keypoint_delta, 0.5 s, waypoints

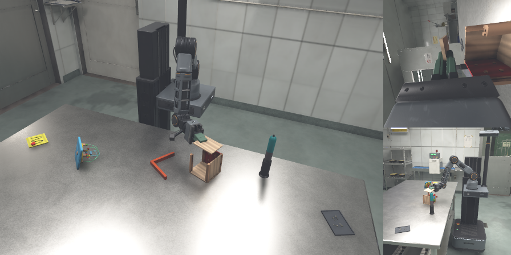R 82 712 996, 53 5 -85, -10 100 -1, 4. Base. Camera 872, 3 54 84, 100 -5 0

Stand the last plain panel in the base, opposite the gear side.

R489416471537576541520560536 B500500500
